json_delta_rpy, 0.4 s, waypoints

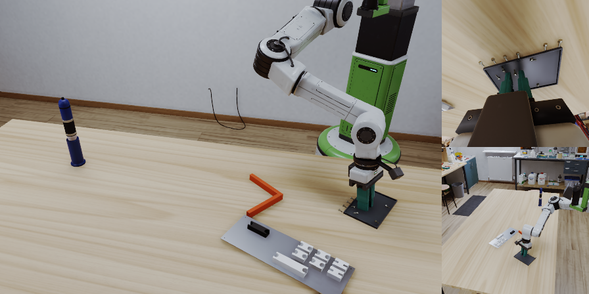R 674 421 19, -1 17 -98, -100 -4 0, 15. Base. Camera 1517 776 721, -56 -64 -53, -75 66 0

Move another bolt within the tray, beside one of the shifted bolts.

{"arm": {"position": {"x": -0.4, "y": -0.4, "z": -1.0}, "grip": 0.07}}
